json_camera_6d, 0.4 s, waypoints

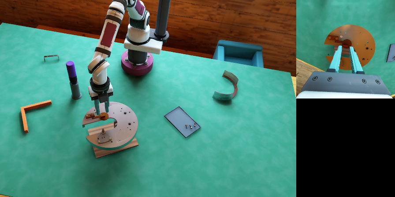R -180 47 1091, -8 64 77, 92 -25 30, 25. Camera 1042, 7 -63 -77
{"arm": {"position": [-0.180, 0.047, 1.091], "rotation": [-0.381, -0.730, 0.567, 0.921, -0.250, 0.297], "gripper": 0.025}}

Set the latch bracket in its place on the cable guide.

{"arm": {"position": [-0.182, 0.045, 1.089], "rotation": [-0.381, -0.735, 0.560, 0.922, -0.256, 0.292], "gripper": 0.025}}
